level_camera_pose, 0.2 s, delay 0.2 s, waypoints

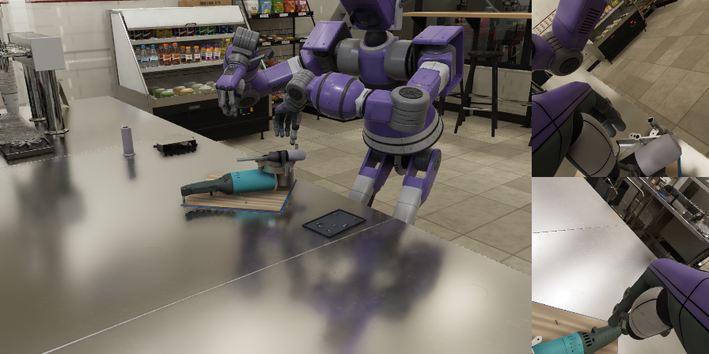R -100 316 1410, 0 100 -1, -50 0 -87, 0, tips 13 55 119, 21 48 124, 2 48 123, -10 43 56. L 62 407 1468, -7 99 13, 29 14 -95, 46, tips 15 -17 124, 21 -78 126, 4 -78 125, -12 -79 121. Base. Camera 572, -1 34 94, 100 2 0
R475579602500600499450500413000t500500500i500500500m500500500r500500500 L516602617493599513529514405046t500500500i500500500m500500500r500500500 B500500500

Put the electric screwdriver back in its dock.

R475579603501600499451500413000t506516491i499489495m503491495 L516602617493599513529515405048t500501500i500499500 B500501500
